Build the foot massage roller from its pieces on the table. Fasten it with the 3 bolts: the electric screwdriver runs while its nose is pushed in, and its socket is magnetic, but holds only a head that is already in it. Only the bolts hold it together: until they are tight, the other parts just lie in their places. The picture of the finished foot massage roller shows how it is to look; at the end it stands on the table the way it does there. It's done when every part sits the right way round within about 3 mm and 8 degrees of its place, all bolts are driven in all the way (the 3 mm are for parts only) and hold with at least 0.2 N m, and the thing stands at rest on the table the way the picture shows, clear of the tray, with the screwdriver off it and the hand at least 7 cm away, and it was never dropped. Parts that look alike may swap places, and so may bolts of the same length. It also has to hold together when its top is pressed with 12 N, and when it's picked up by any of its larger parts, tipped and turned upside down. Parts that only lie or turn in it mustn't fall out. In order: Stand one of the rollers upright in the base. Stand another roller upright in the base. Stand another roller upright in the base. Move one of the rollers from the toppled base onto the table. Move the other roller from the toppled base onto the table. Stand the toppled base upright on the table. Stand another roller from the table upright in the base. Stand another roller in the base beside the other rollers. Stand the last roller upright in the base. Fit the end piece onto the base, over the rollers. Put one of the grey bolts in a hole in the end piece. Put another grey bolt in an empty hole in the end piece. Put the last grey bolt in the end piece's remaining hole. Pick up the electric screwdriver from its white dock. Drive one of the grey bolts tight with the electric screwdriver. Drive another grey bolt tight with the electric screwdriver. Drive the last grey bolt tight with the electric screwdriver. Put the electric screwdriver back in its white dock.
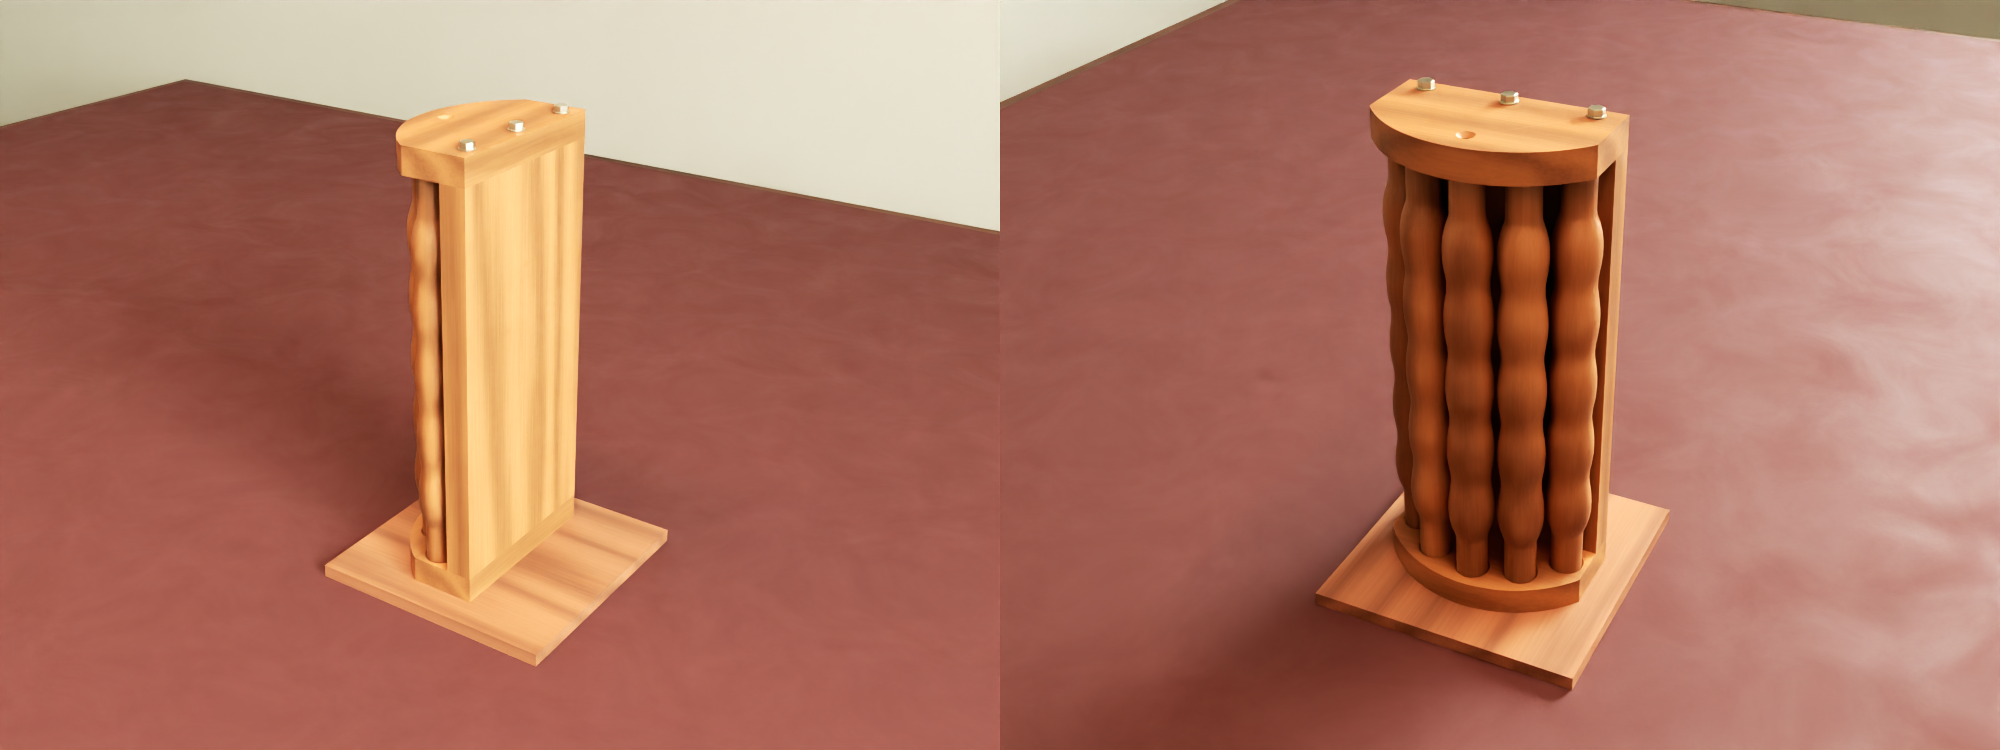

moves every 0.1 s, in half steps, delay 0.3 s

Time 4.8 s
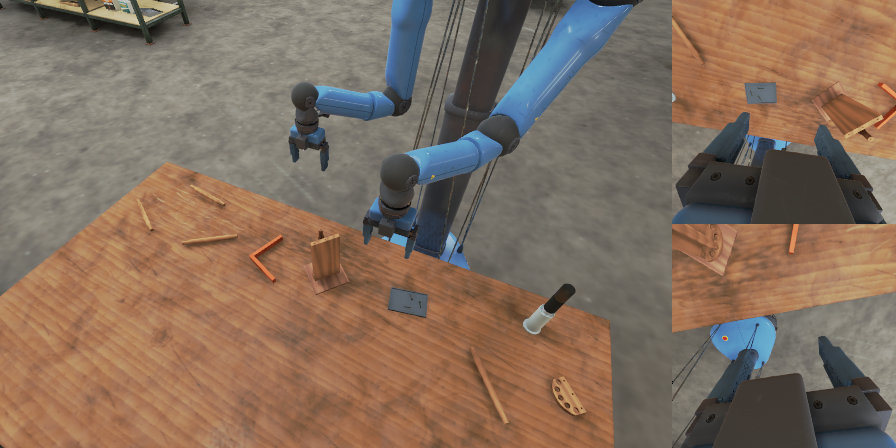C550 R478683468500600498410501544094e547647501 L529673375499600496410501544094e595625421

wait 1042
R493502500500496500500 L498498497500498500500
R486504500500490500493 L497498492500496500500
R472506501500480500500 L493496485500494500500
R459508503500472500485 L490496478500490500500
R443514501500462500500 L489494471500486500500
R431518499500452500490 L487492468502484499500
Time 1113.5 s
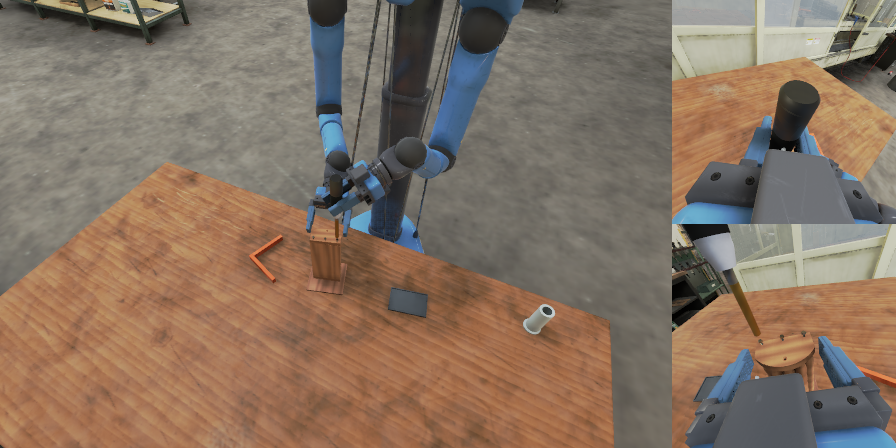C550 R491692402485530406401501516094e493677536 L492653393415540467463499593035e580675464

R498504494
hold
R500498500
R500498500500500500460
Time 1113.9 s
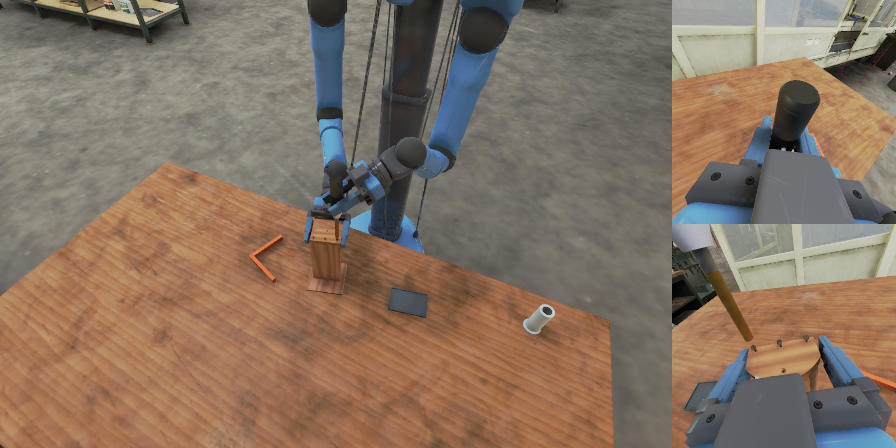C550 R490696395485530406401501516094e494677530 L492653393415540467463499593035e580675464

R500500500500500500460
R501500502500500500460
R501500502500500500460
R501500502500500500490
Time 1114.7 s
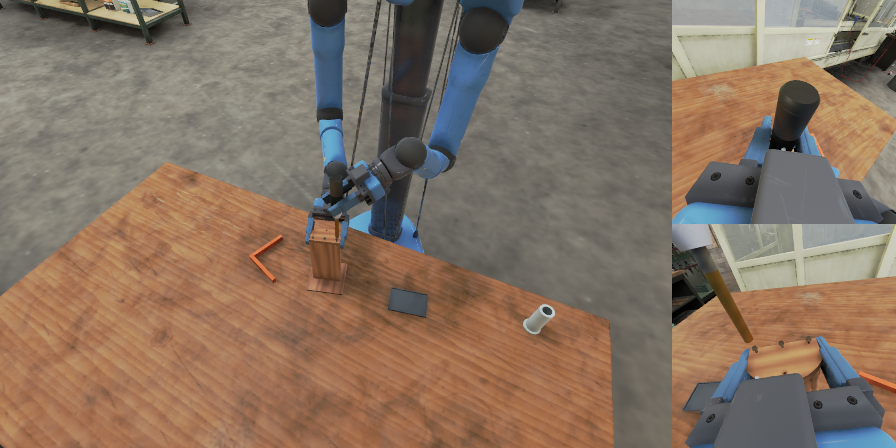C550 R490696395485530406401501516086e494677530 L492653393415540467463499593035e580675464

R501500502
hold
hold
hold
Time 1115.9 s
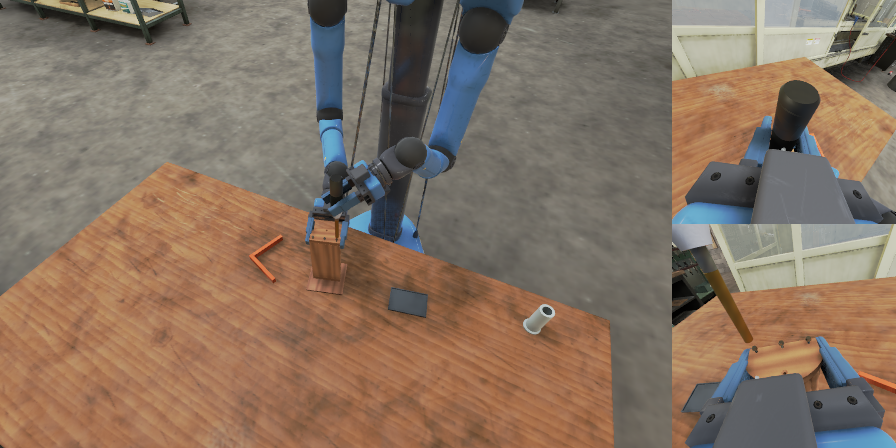C550 R490696395485529406401501516086e494677530 L492653393415540467463499593035e580675464

hold
hold
hold
hold
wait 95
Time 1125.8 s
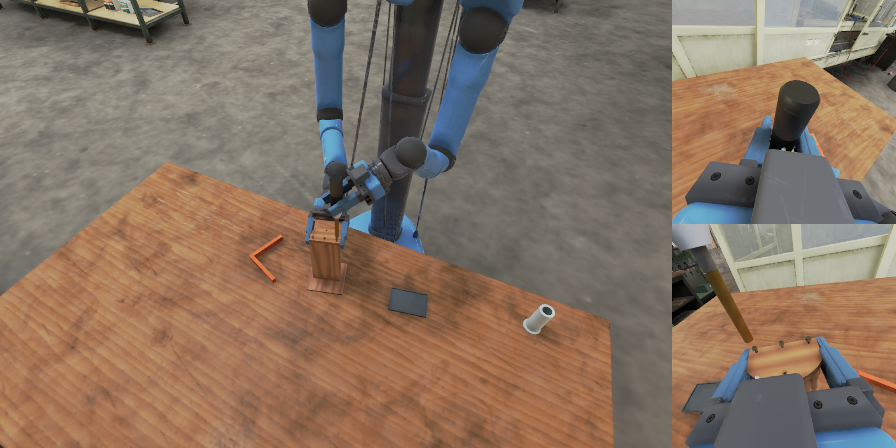C550 R490696395484529406401501517086e494677530 L492653393415540467463499593035e580675464

hold
hold
hold
hold
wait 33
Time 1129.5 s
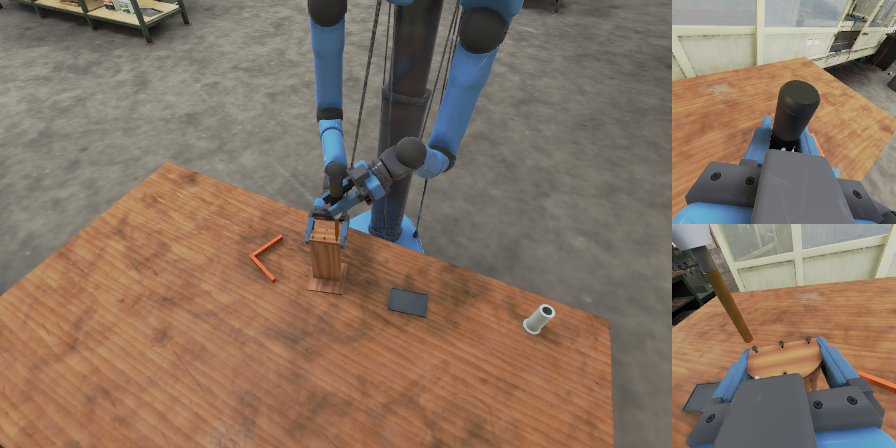C550 R490696395484529406401501517086e494677530 L492653393415540467463499593035e580675464

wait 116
L500500500
L498504501
L499508503
L499510503
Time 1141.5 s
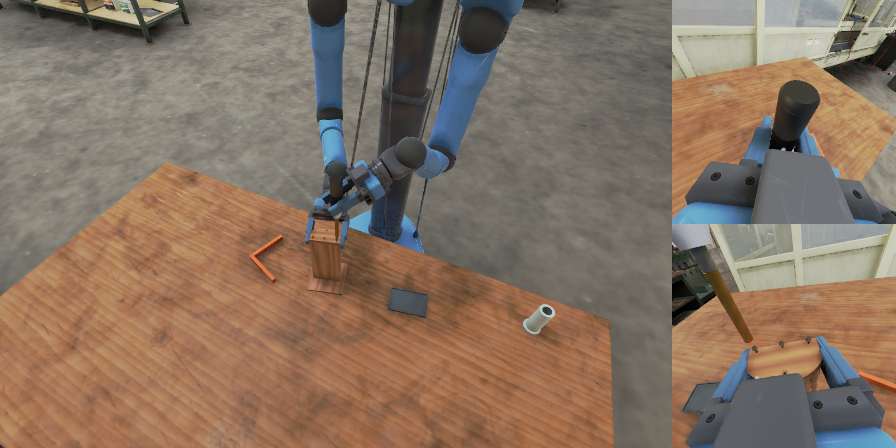C550 R490696395484529406401501517086e494677530 L492653393415540467463499593035e580675464

L499508503
L498506501
hold
L502502499
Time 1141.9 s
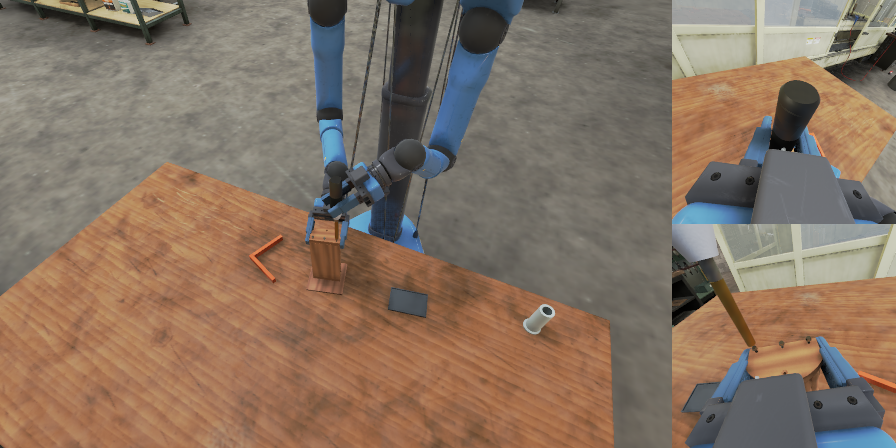C550 R490696395484529406401501517086e494677530 L492654393415540467463499593035e581676465

L503502501
L502502503
L499502506
hold
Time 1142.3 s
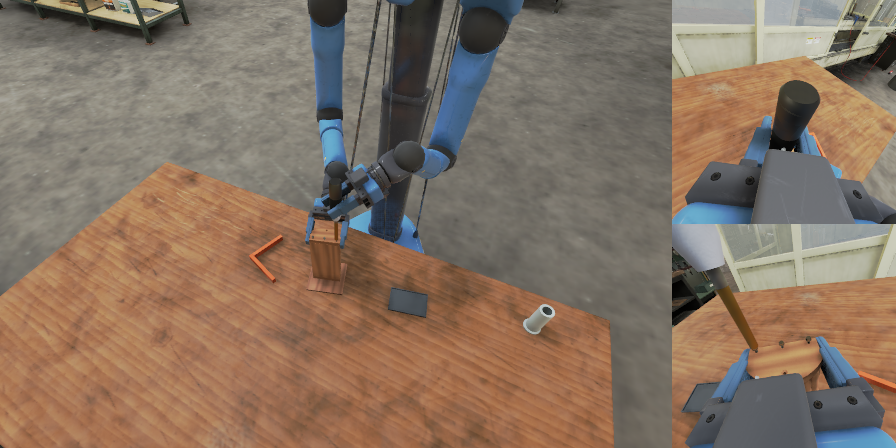C550 R490696395484529406401501517086e494677530 L492655393415540467463499593035e581676466

L496498500
L497496499
L501496497501500502500
hold
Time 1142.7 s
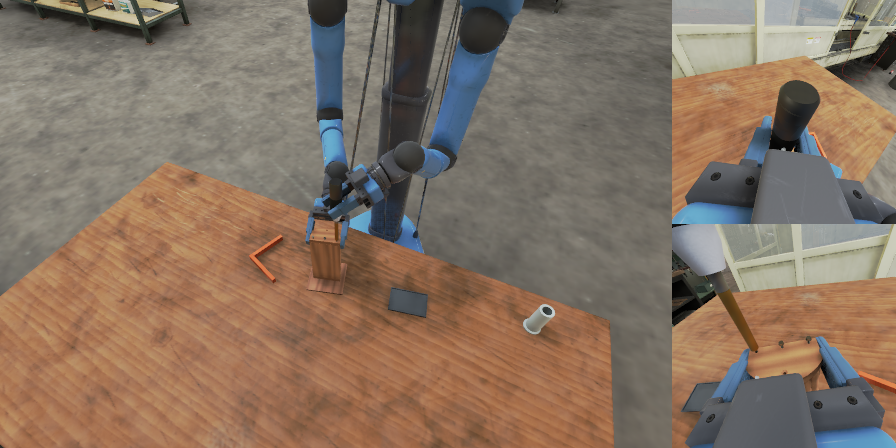C550 R490696395485529406401501516086e494677530 L492656394415540467463500593035e581676466

L503498501
hold
L499496503
hold
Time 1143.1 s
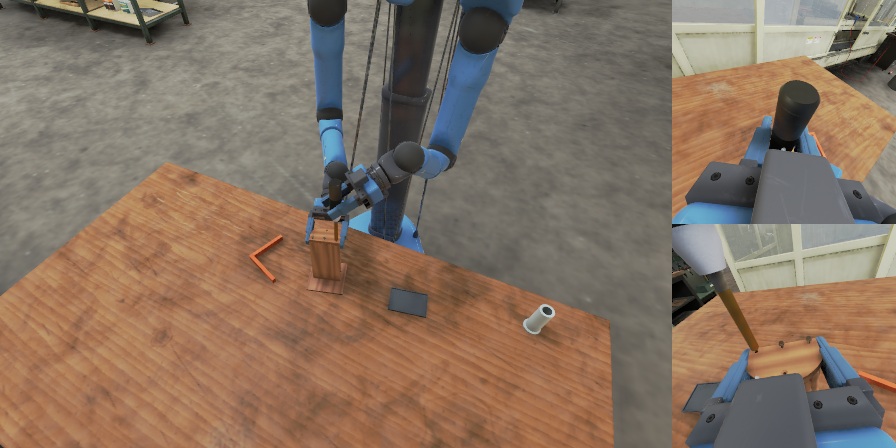C550 R490696395485529406401501516086e494677530 L492656393415540467463499593035e581676466

L498498501
hold
L500502500
L500504500
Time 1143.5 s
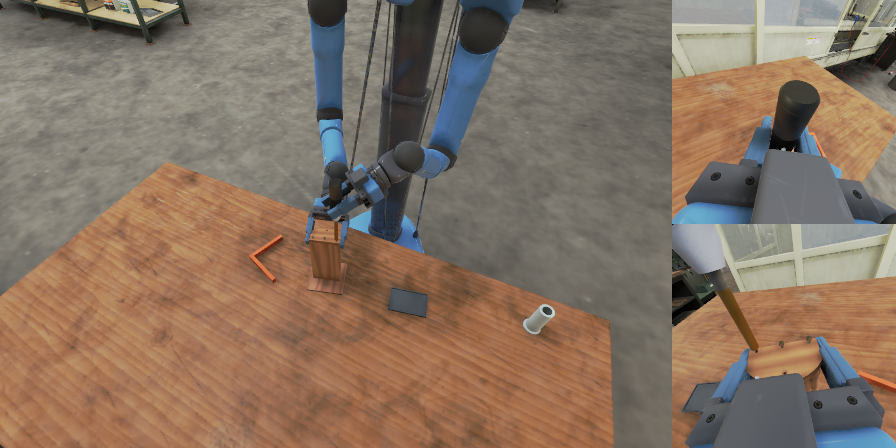C550 R490696395484529406401501516086e494677530 L492656393415540467463499593035e581676466

L500506500
L500508500
hold
L498508501
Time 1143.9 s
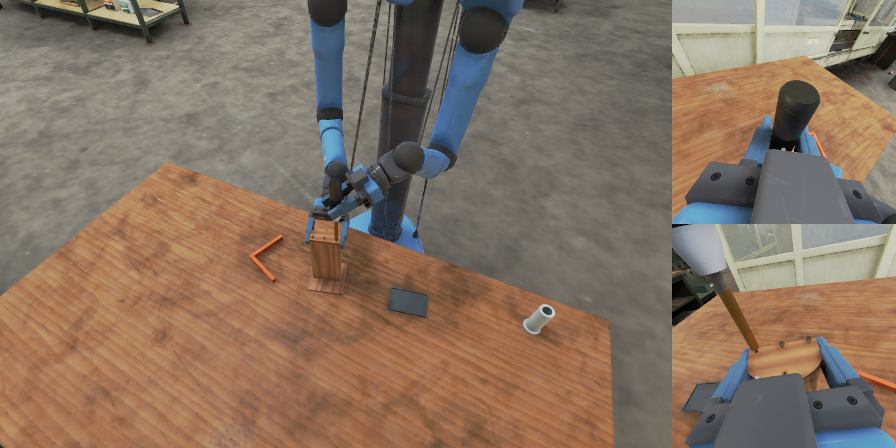C550 R490696395484529406401501517086e494677530 L492656393415540467463499593035e581676466

hold
hold
hold
hold
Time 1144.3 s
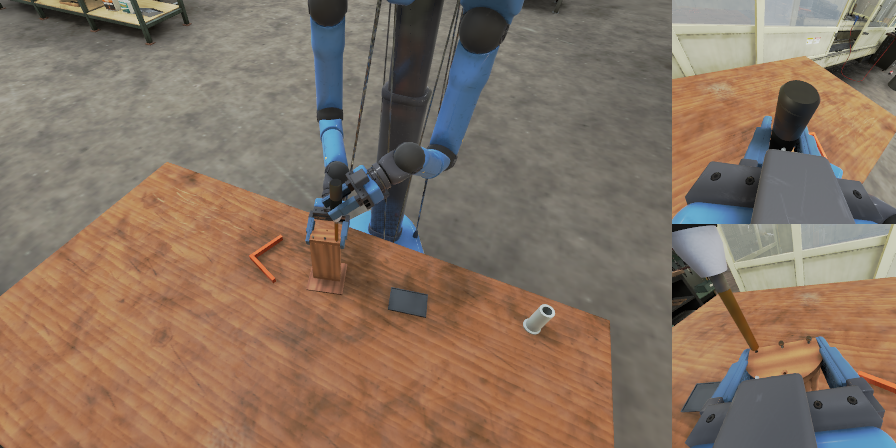C550 R490696395484529406401500517086e494677530 L492657393415540467463499593035e581676467

hold
hold
hold
hold
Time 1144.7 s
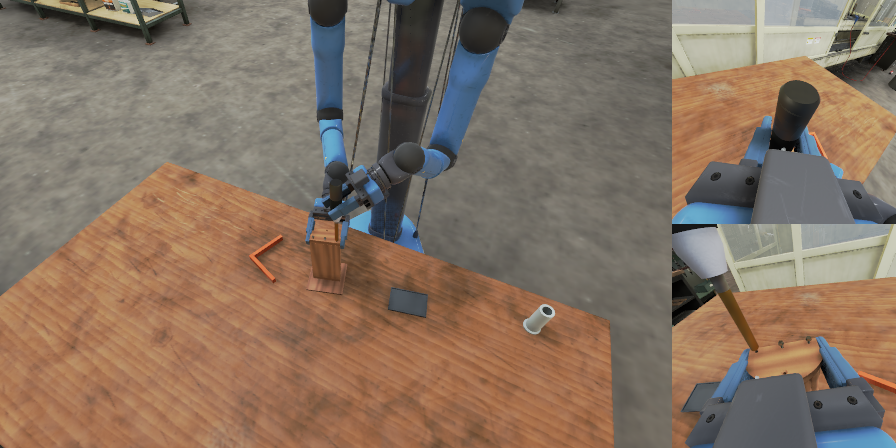C550 R490696395484529406401500517086e494677530 L492657393415540467463500593035e581676467

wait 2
L498508501
L498510501
L498512501
hold
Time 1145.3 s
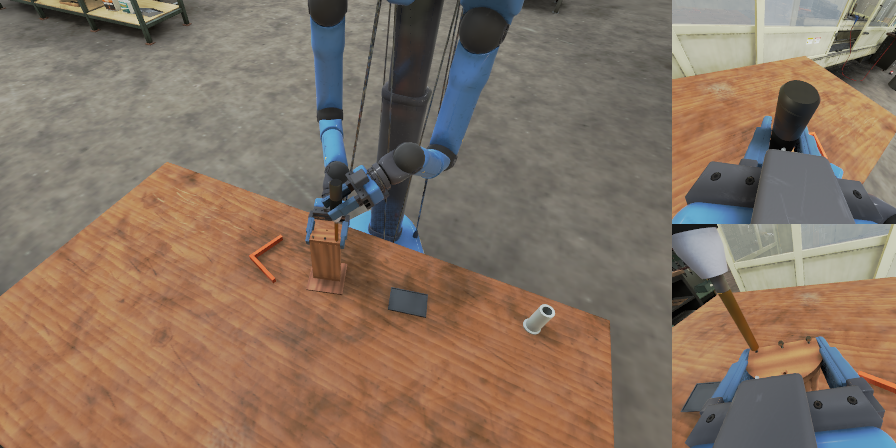C550 R490696395484529406401501516086e494677530 L492657393415540467463500593035e581676467

hold
L498510501
hold
hold
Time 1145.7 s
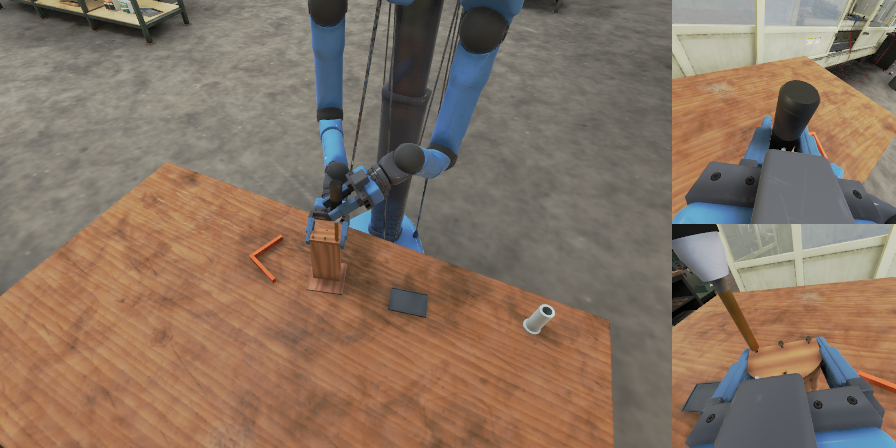C550 R490696395484529406401500516086e494677530 L492657393415540466463500593035e582676467

hold
hold
hold
L497510499
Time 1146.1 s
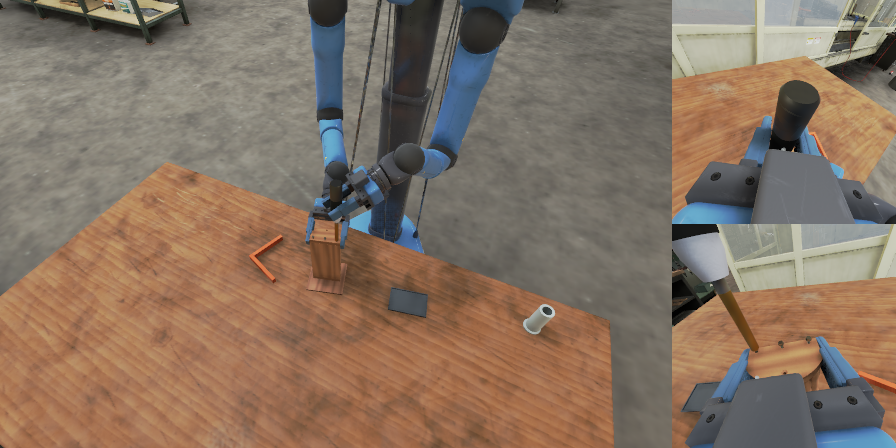C550 R490696395484529406401500516086e494677530 L492657393415540466463500593035e582676467

hold
L498510501
hold
L498510501
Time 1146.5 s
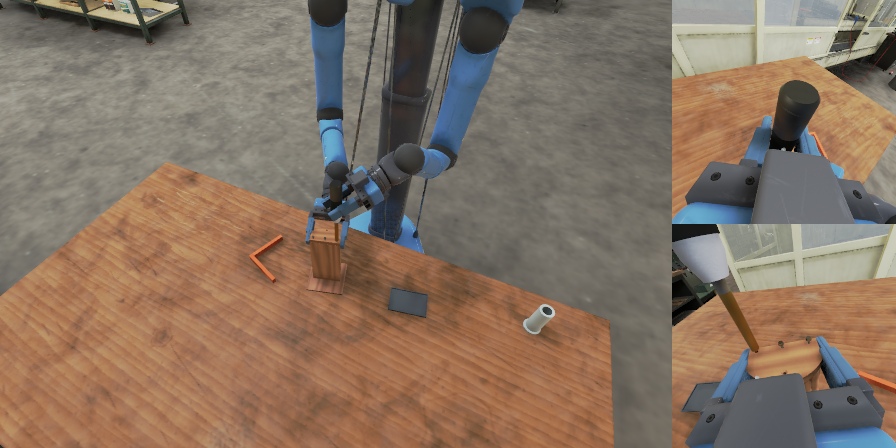C550 R490696395484529406401500516086e494677530 L492657393415540467463500593035e582676467

hold
hold
L498510501
hold
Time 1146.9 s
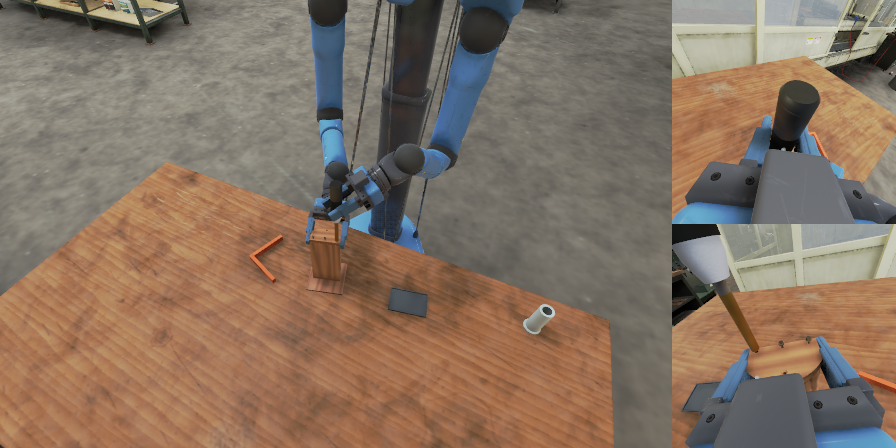C550 R490696395484529406401500517086e494677530 L492657393415540466463500593035e582676467

hold
hold
L498510501
hold
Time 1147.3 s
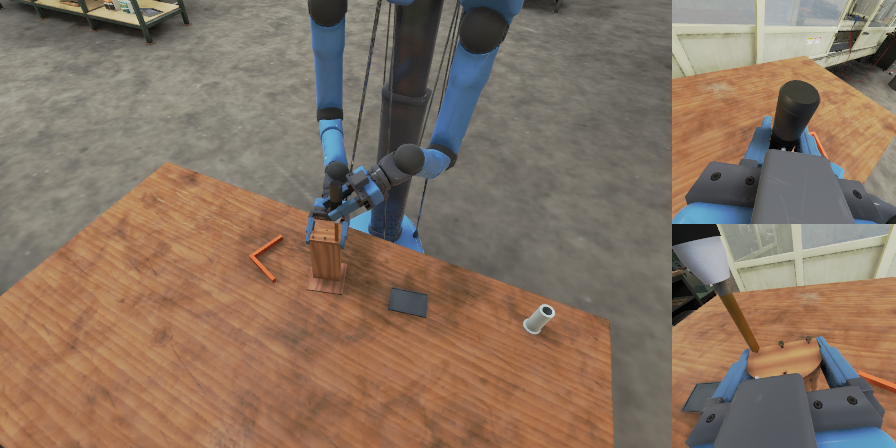C550 R490696395484529406401501517086e494677530 L492658393415540466463500593035e582676467

hold
L498510501
hold
L498512501
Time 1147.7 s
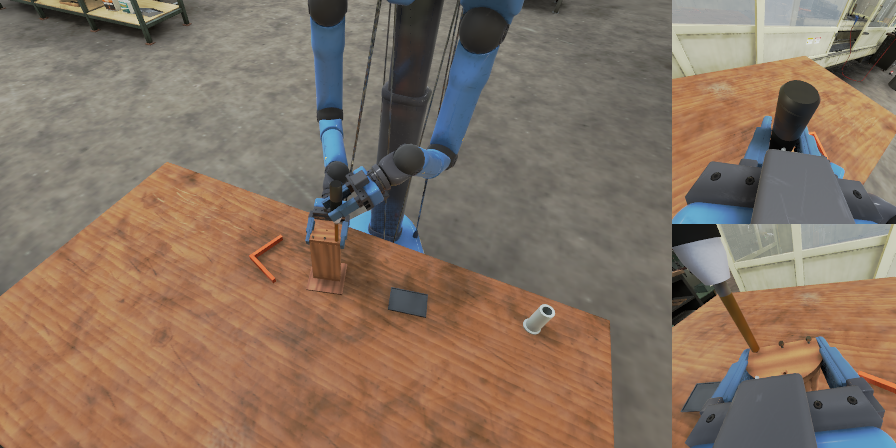C550 R490696395484529406401501517086e494677530 L492658393415540466463500593035e582676467

hold
hold
hold
hold
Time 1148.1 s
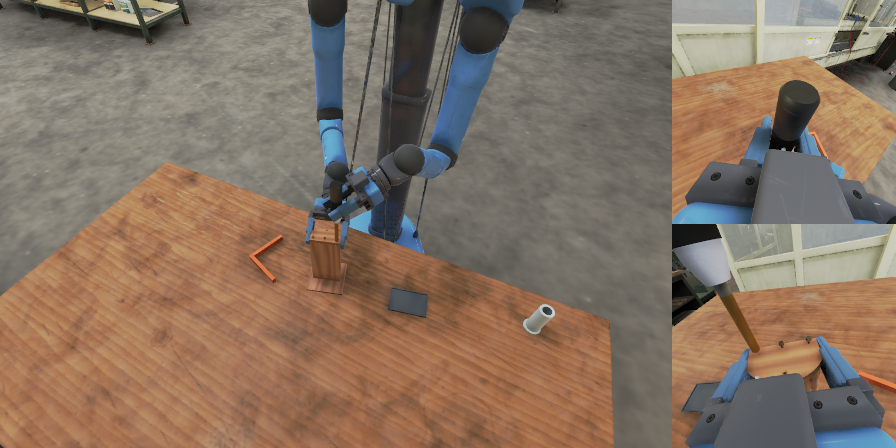C550 R490696395484529406401501517086e494677530 L492658393415540466463500593035e582676467

L497510499
hold
hold
L498510501
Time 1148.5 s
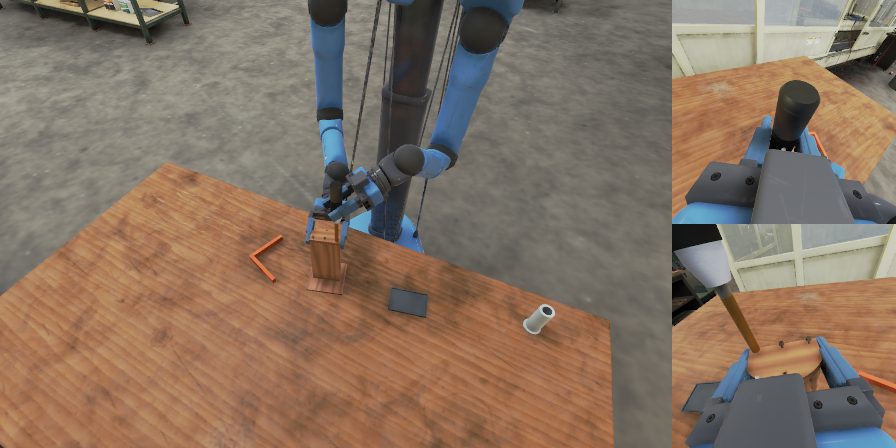C550 R490696395484529406401501517086e494677530 L492658393415540466463500593035e582676467

hold
hold
L498510501
hold
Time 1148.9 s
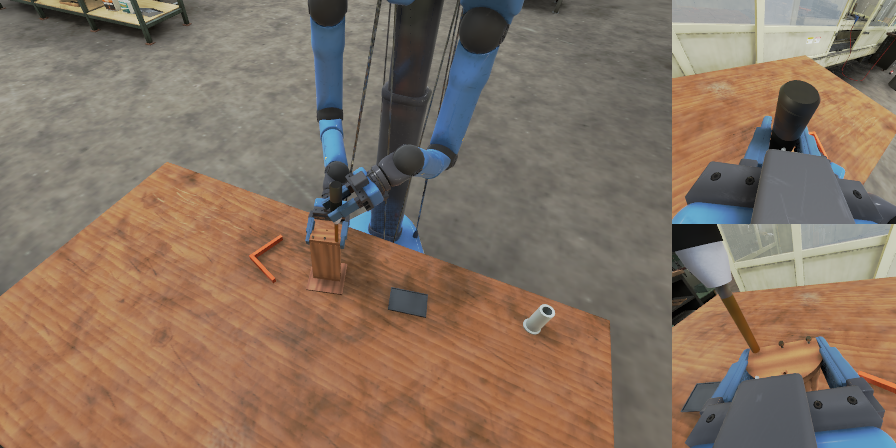C550 R490696395484529406401501517086e494677530 L492658393415540467463500593035e582676467

hold
L500510500
hold
L498512501
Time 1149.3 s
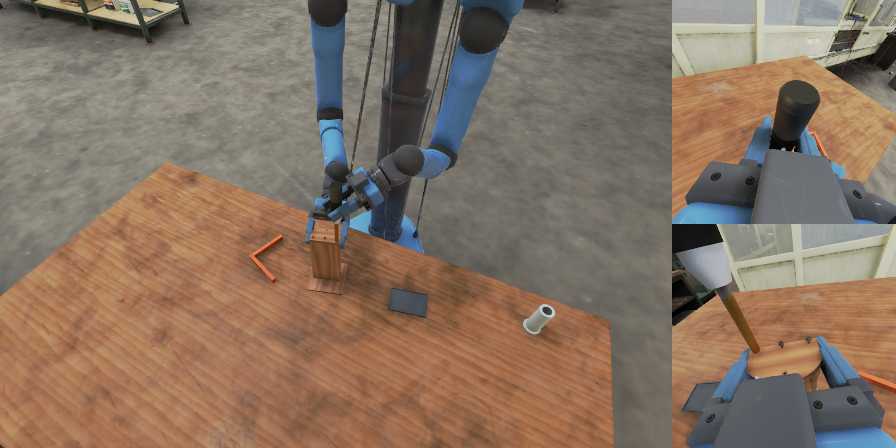C550 R490696395484529406401501517086e494677530 L492658393415540466463500593035e582676467

hold
hold
L499510498
hold
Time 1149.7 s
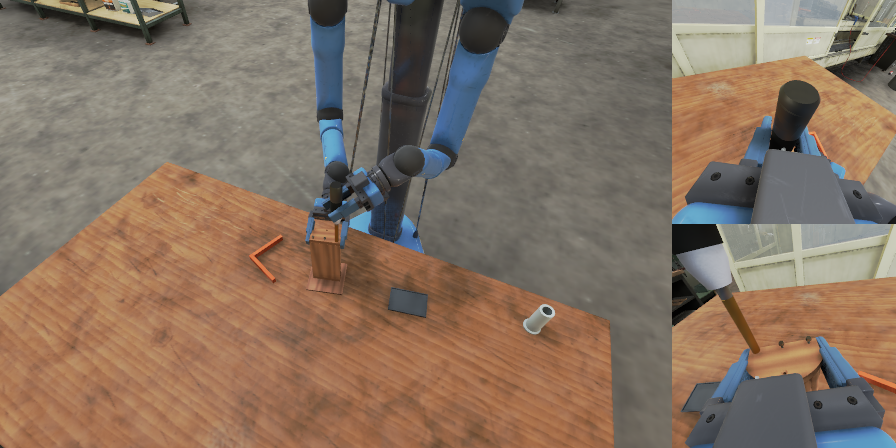C550 R490696395484529406401501517086e494677530 L492659393414540467463500593035e582676468

hold
hold
hold
hold
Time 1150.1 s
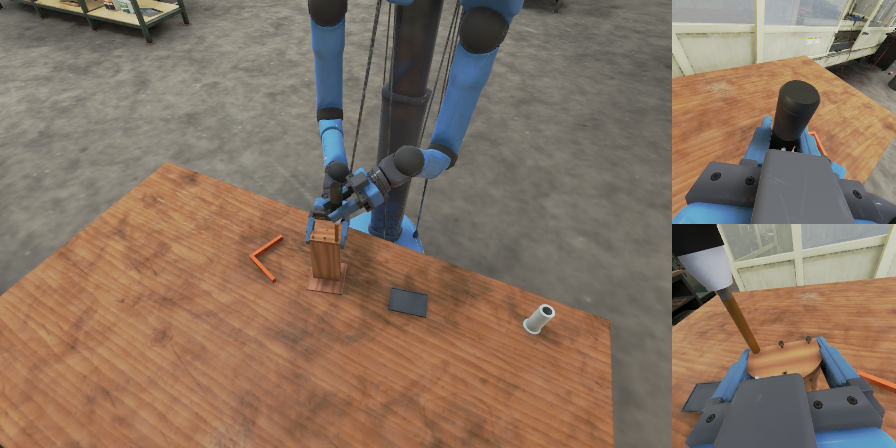C550 R490696395484530406401500517086e494677529 L492659393414540467463499593035e582676468

hold
hold
hold
hold
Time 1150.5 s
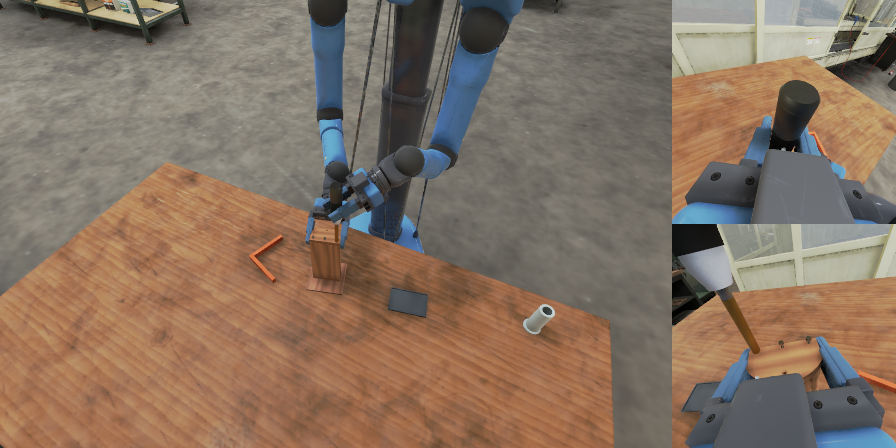C550 R490696395484530406401500517086e494677529 L492659393414540467463499593035e582676468

hold
hold
hold
hold
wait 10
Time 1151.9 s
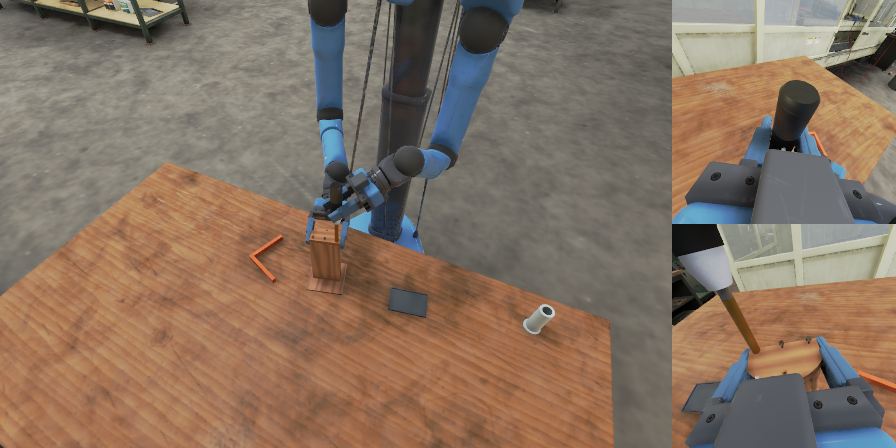C550 R490696395484530406401501517086e494677529 L492659393414540467463499593035e582676468

hold
hold
hold
L498510501
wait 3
